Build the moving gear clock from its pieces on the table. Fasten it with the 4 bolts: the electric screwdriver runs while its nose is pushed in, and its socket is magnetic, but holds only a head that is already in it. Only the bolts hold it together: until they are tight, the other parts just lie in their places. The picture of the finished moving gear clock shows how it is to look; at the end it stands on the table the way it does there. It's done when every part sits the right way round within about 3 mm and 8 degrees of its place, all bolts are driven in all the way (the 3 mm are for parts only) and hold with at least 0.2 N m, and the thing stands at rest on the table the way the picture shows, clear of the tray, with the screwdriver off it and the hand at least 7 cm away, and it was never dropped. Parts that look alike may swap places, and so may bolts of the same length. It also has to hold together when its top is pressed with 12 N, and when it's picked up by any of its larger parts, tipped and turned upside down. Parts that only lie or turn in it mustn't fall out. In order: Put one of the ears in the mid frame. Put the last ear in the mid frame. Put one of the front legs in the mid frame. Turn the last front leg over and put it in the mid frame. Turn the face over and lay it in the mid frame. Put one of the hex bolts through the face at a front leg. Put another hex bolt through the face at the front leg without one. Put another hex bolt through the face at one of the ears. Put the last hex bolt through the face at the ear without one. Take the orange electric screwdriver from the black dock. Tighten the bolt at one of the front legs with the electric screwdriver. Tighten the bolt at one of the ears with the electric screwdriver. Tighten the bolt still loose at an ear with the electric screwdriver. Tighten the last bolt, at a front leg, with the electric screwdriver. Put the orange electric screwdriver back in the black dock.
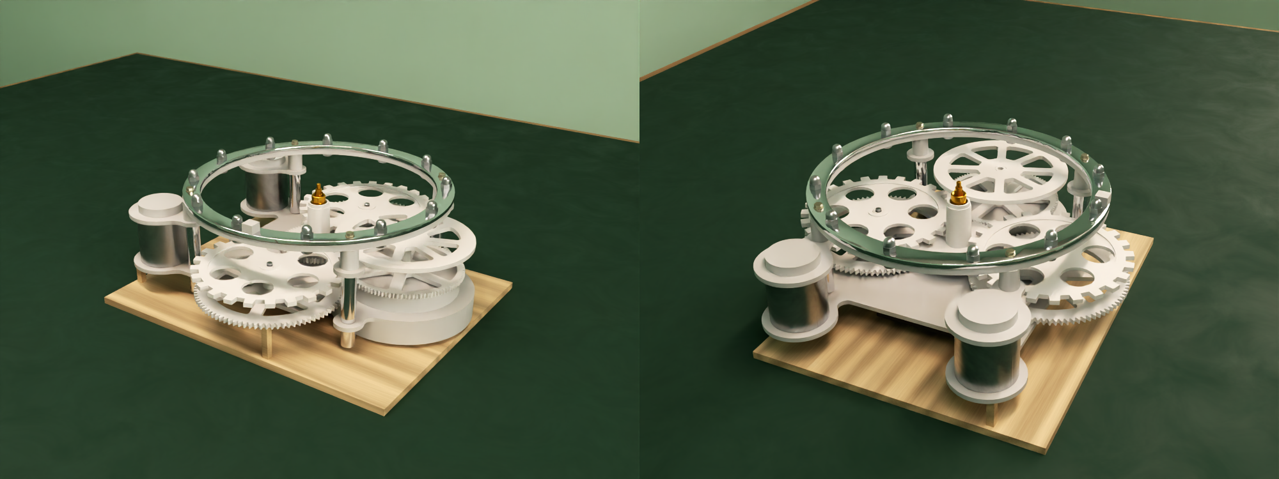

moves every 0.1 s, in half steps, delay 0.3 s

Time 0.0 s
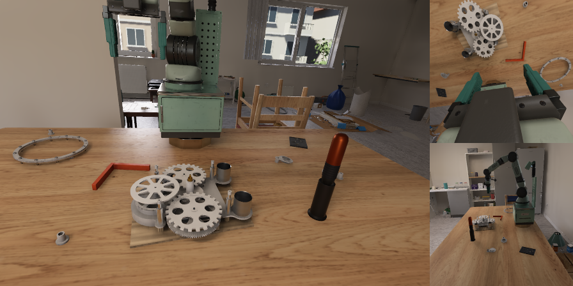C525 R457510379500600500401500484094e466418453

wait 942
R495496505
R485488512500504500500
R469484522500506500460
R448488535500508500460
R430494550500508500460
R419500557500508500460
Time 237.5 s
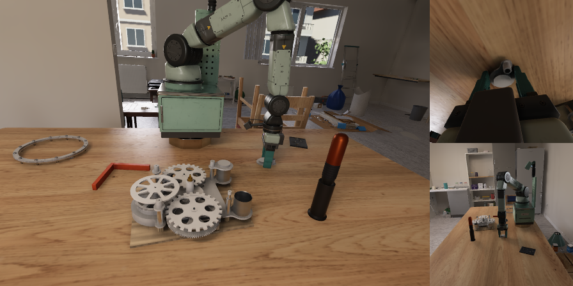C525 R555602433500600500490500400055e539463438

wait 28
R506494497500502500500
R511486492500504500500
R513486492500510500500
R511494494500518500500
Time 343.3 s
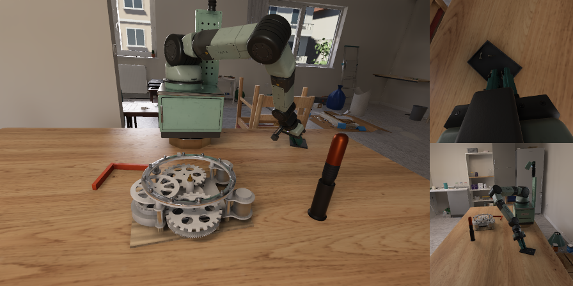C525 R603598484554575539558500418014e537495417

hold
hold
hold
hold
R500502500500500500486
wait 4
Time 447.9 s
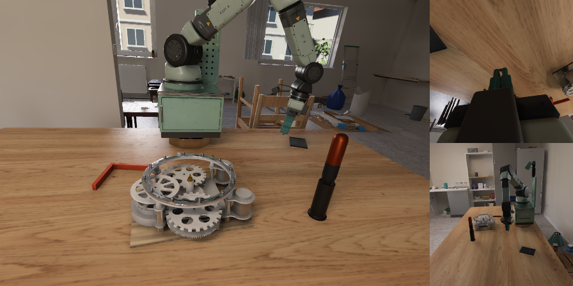C525 R569574445483598499471493405006e532449444

R422492432493502479500
R422492432491502481500
R418492430491504481500
R421492436493504481500
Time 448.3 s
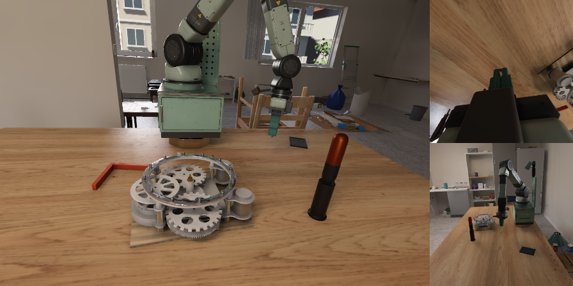C525 R553571429497600493468493406006e519439441

R417492438493502481500
R418490442493502481500
R414490443493502481500e452492472
R409490439493502481500
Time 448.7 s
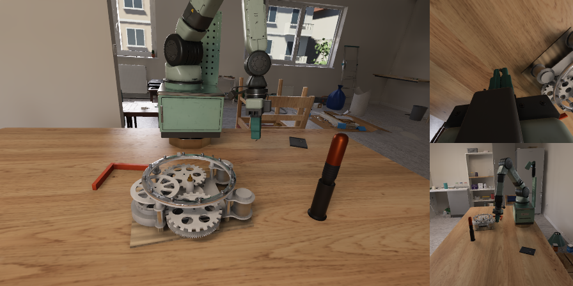C525 R536569415512598488465493407006e509434439

R407494442493504481500
R404496444493504479500
R406498448493502479500
R409496450493502481500
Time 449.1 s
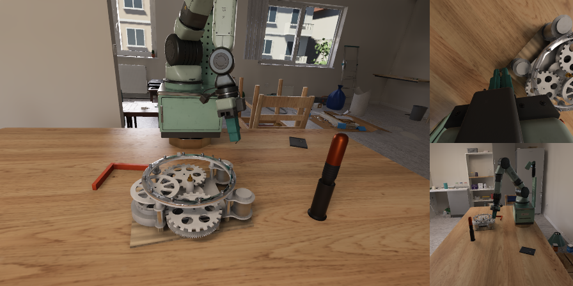C525 R517567402526595483462494408006e498432432

R409498452493504481500e428522457
R407500454495504478500
R406504460495502478500
R404508462493502479500
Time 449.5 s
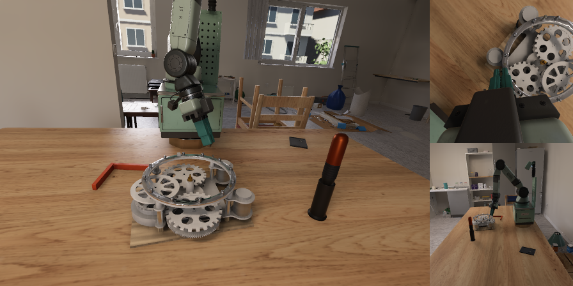C525 R497566391540589478460495409006e481435422

R413510467493502479500
R426510472495502478500
R443514477496502482500
R462520485496502484500
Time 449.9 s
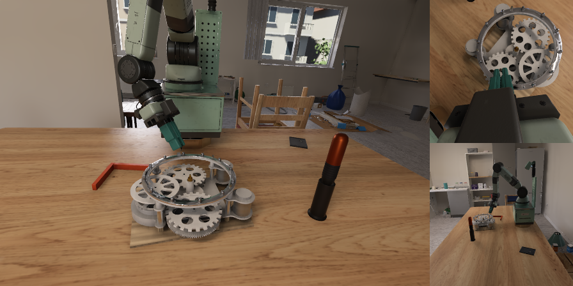C525 R477567382553580473457498410006e464442412

R479522493496502488500e473540475
R492522497
R500518500
hold
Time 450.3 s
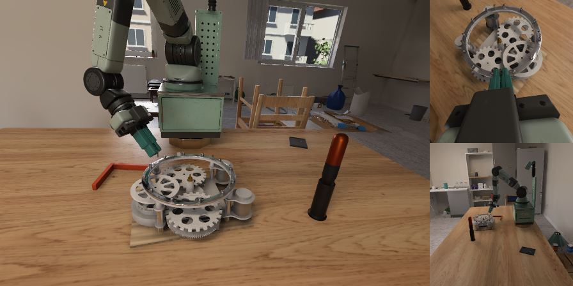C525 R464570377564571470456501410006e451451406

R500502500
hold
hold
hold
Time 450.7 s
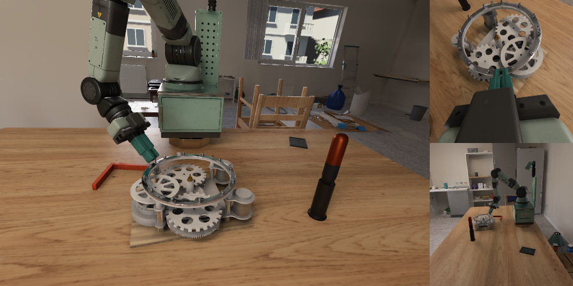C525 R463573377565569469456501410006e449455403

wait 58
R502504500
hold
hold
hold
hold
hold
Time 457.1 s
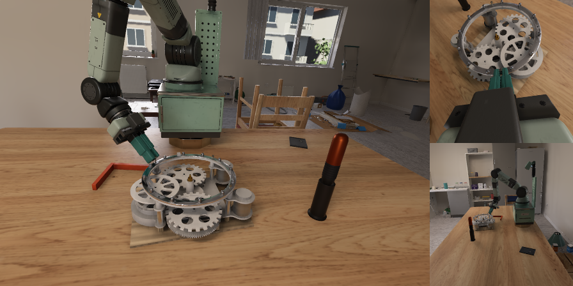C525 R463574377565569469456501410006e449456403

hold
hold
hold
hold
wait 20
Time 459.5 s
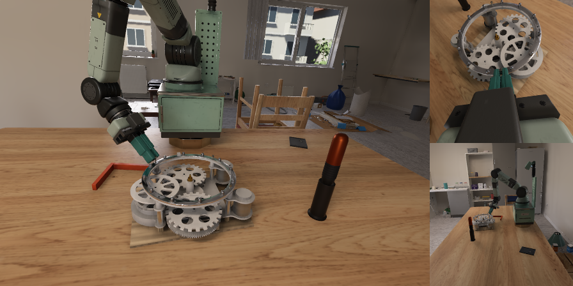C525 R463574377565569469456501410006e449456403

hold
R500504502
R502502502
hold
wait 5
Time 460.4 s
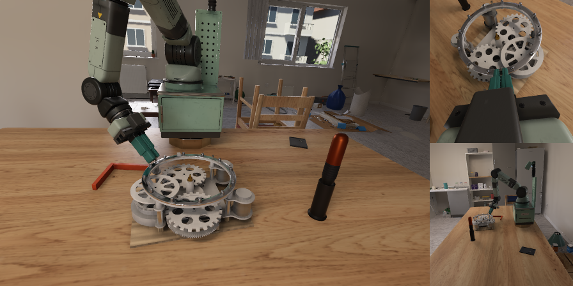C525 R463574377565569469456501410006e449455403

hold
hold
hold
hold
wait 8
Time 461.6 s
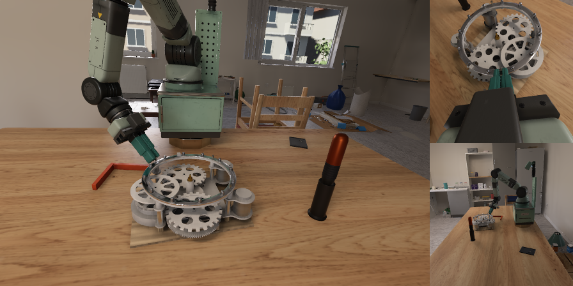C525 R463574377565569469456501410006e449455403

hold
hold
hold
hold
hold
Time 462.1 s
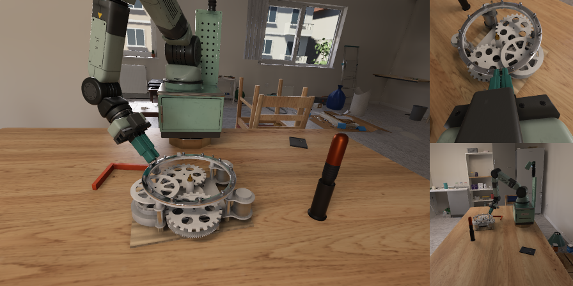C525 R463574377565569469456501410006e449455403

hold
hold
hold
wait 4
R500502500
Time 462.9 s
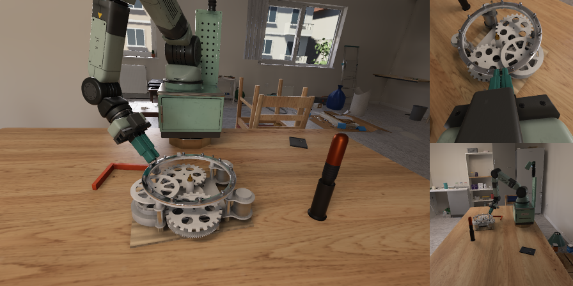C525 R463574377565569469456501410006e449455403

hold
hold
hold
hold
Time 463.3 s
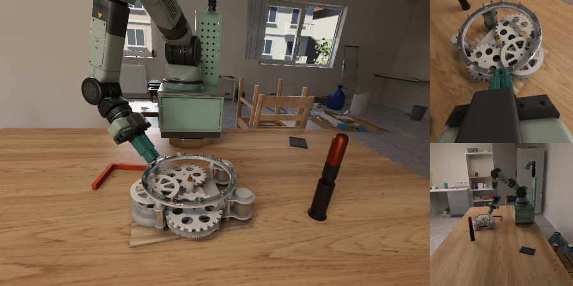C525 R463574377565569469456501410006e449456403

hold
hold
hold
hold
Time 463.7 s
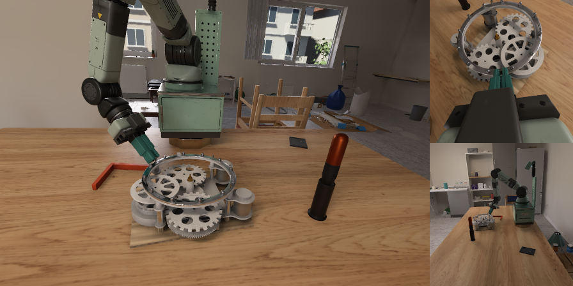C525 R463574377565569469456501410006e449456403

hold
hold
hold
hold
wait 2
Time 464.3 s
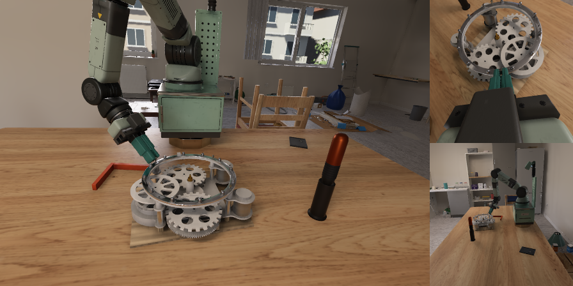C525 R463574377565569469456501410006e449456403

hold
hold
hold
hold
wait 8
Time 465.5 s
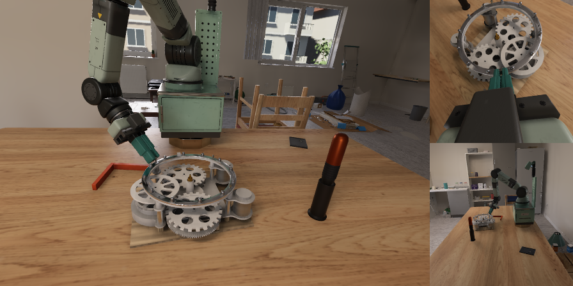C525 R463574377565569469456501410006e449456403

R500500502
hold
hold
hold
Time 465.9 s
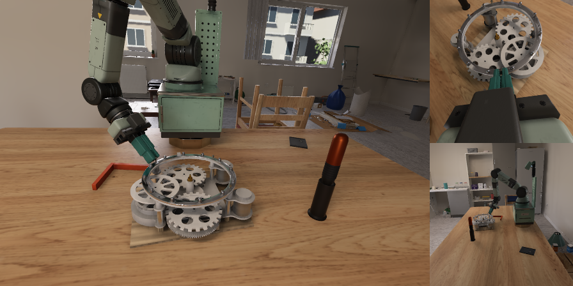C525 R463574377565569469456501410006e449456403

hold
hold
hold
hold
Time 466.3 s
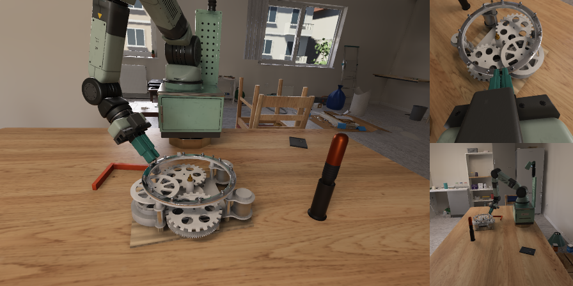C525 R463574377565569469456501410006e449456403

hold
hold
hold
hold
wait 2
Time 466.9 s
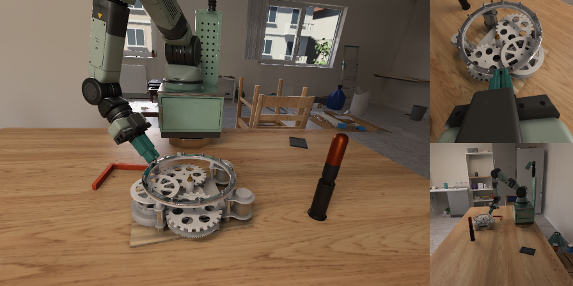C525 R463574377565569469456501410006e449456403

hold
hold
hold
hold
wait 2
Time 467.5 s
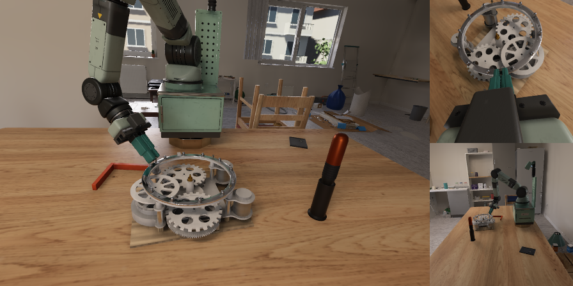C525 R463574377565569469456501410006e449456403

hold
hold
hold
hold
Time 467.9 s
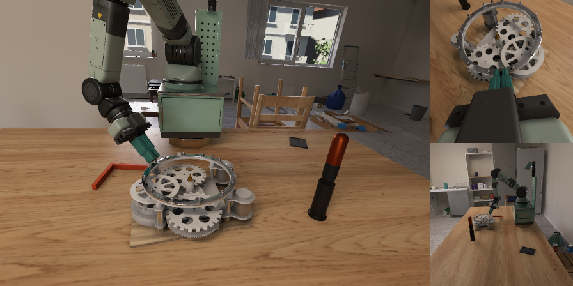C525 R463574377565569469456501410006e449456403

hold
hold
hold
hold
hold
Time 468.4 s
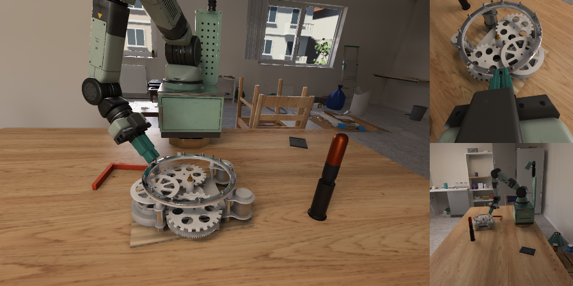C525 R463574377565569469456501410006e449456403

hold
hold
hold
hold
hold
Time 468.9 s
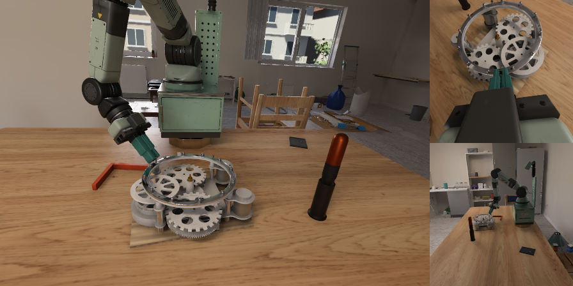C525 R463574377565569469456501410006e449456403

hold
hold
hold
hold
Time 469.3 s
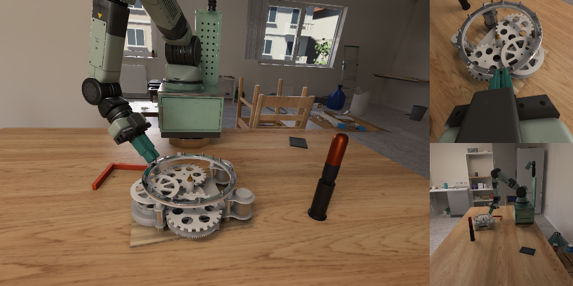C525 R463574377565569469456501410006e449456403

hold
hold
hold
hold
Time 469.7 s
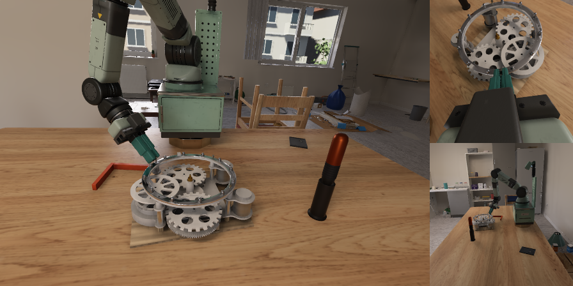C525 R463574377565569469456501410006e449456403

hold
hold
hold
hold
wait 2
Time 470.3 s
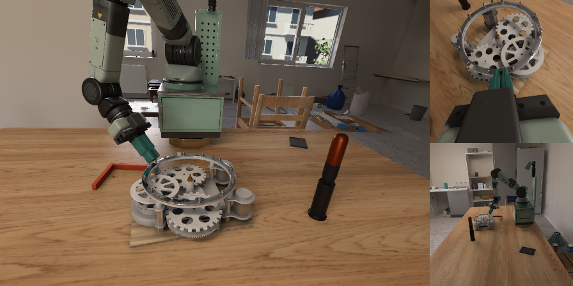C525 R463574377565569469456501410006e449456403

hold
hold
hold
hold
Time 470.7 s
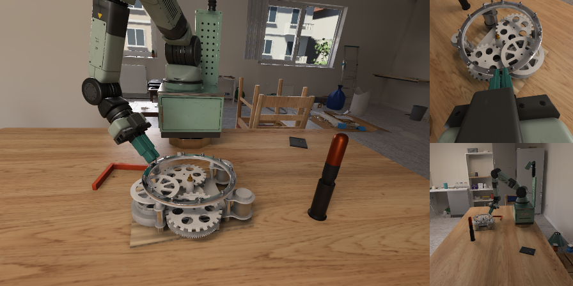C525 R463574377565569469456501410006e449456403

hold
hold
hold
hold
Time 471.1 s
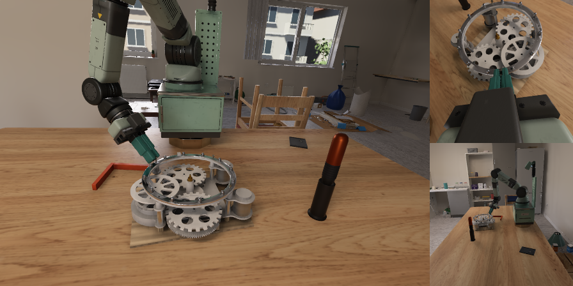C525 R463574377565569469456501410006e449456403

hold
hold
hold
hold
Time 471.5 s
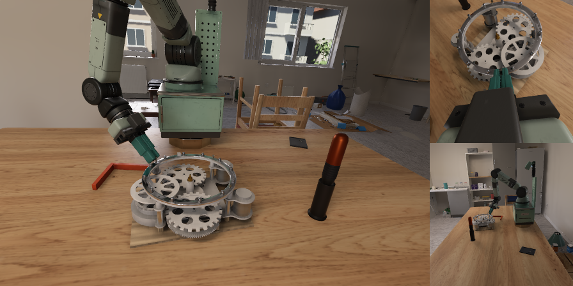C525 R463574377565569469456501410006e449456403

hold
hold
hold
hold
hold
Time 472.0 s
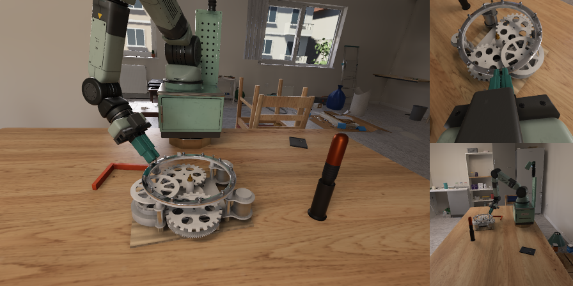C525 R463574377565569469456501410006e449456403

hold
hold
hold
hold
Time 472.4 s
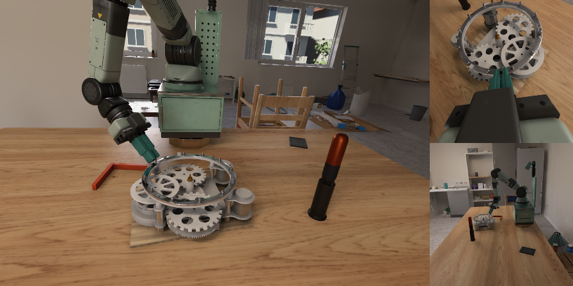C525 R463574377565569469456501410006e449456403

hold
hold
hold
hold
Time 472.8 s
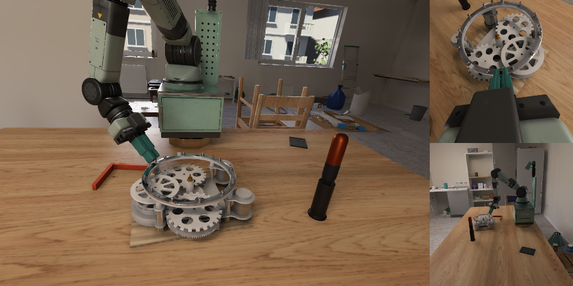C525 R463574377565569469456501410006e449456403

hold
hold
hold
hold
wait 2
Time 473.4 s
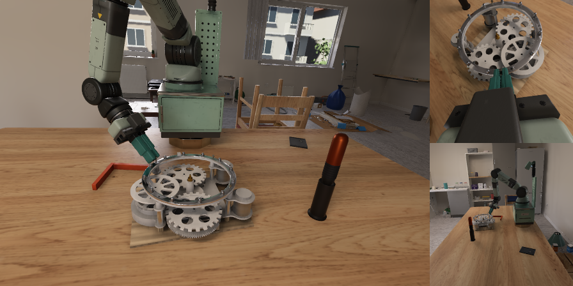C525 R463574377565569469456501410006e449456403

hold
hold
hold
hold
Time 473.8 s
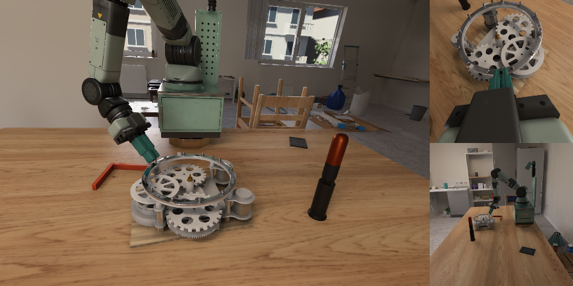C525 R463574377565569469456501410006e449456403

hold
hold
hold
hold
hold
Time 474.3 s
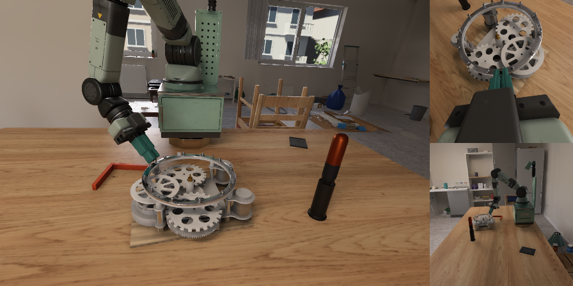C525 R463574377565569469456501410006e449456403

hold
hold
hold
hold
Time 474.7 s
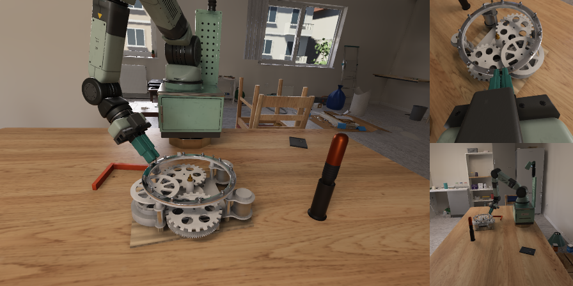C525 R463574377565569469456501410006e449456403

hold
hold
hold
hold
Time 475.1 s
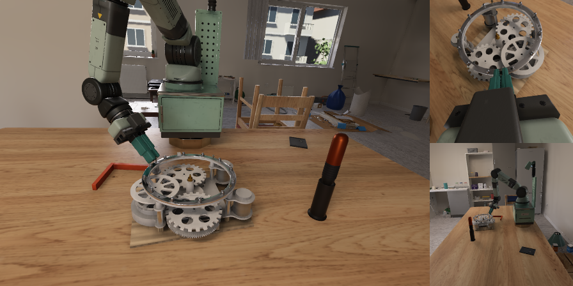C525 R463574377565569469456501410006e449456403

hold
hold
hold
hold
hold
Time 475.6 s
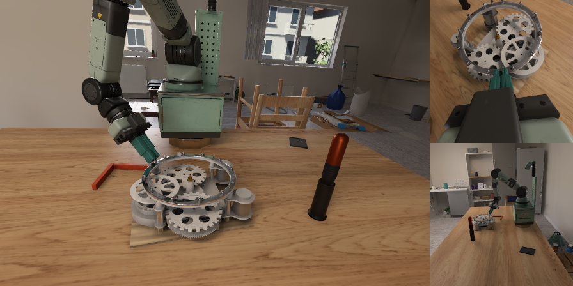C525 R463574377565569469456501410006e449456403

hold
hold
hold
hold
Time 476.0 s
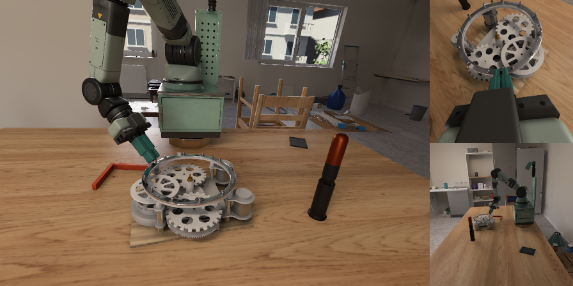C525 R463574377565569469456501410006e449456403

R500502500
R500504502
hold
hold
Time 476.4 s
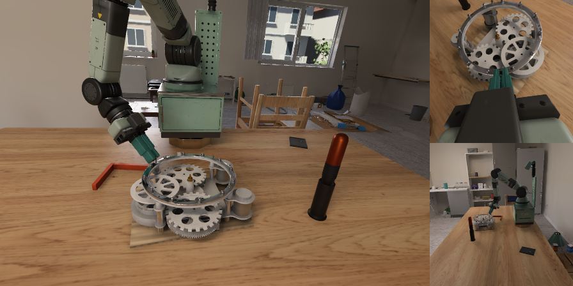C525 R463574377565569469456501410006e449456403

hold
hold
hold
hold
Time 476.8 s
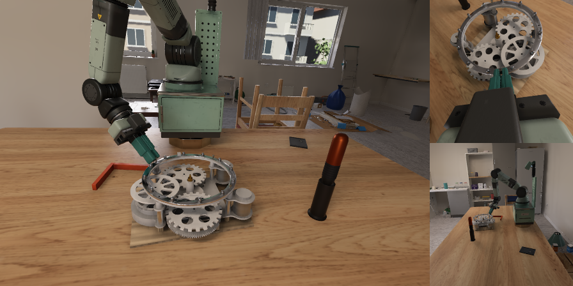C525 R463574377565569469455501410006e449456403

hold
hold
hold
hold
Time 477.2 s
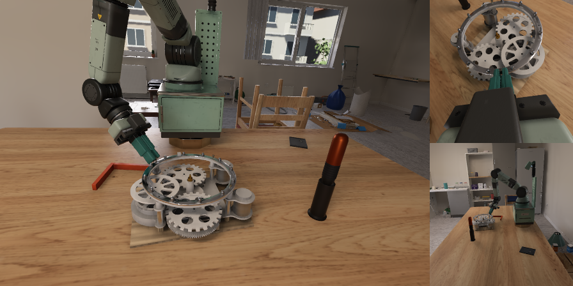C525 R463574377565569469456501410006e449456403

hold
hold
hold
hold
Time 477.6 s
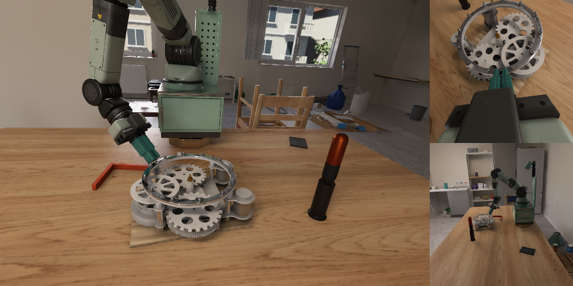C525 R463574377565569469456501410006e449456403

hold
hold
hold
hold
hold
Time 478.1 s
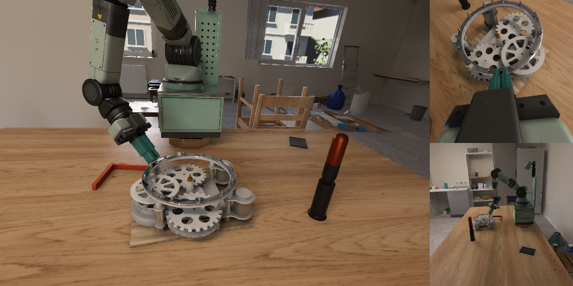C525 R463574378565569469456501410006e449456403

hold
hold
hold
hold
hold
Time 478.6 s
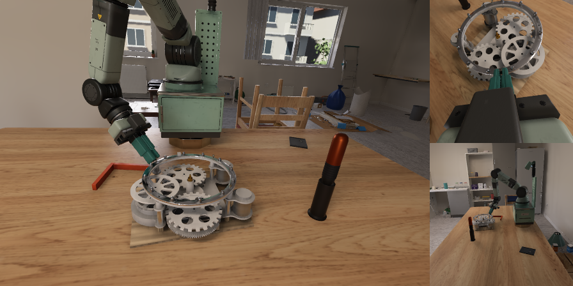C525 R463574378565569469456501410006e449456403

hold
R500500500500500500514
R500500500500500500506
hold
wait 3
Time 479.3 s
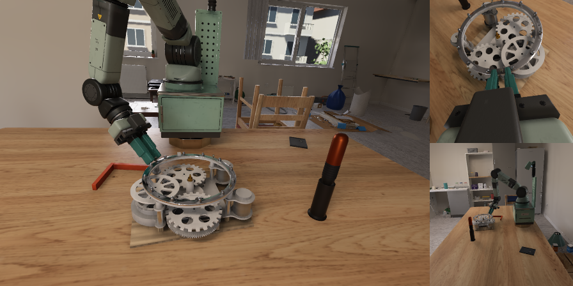C525 R463574378565569469456501410020e449456403

hold
hold
hold
hold
